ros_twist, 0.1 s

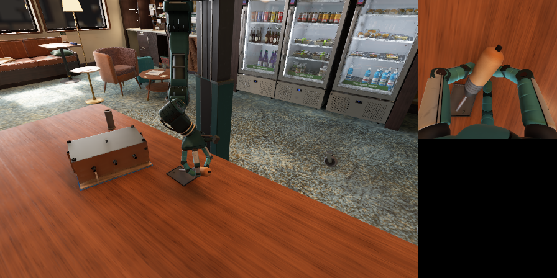R 280 470 93, 10 40 -91, 99 4 13, 30, tips 0 -34 152, 15 9 149, -16 9 149. Base. Camera 618 1034 616, -49 -71 -50, -83 56 1

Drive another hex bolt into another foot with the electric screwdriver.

twist: {linear: {x: 0.000, y: 0.000, z: 0.000}, angular: {x: 0.00, y: 0.00, z: 0.00}}
gripper: {position: 0.015}
thumb: {thumb_x: 0.000, thumb_y: 0.010, thumb_z: -0.010}
index: {index_x: -0.011, index_y: -0.011, index_z: -0.013}
middle: {middle_x: 0.010, middle_y: -0.010, middle_z: -0.010}
cmd_vel: {linear: {x: 0.000, y: 0.000}, angular: {z: 0.00}}
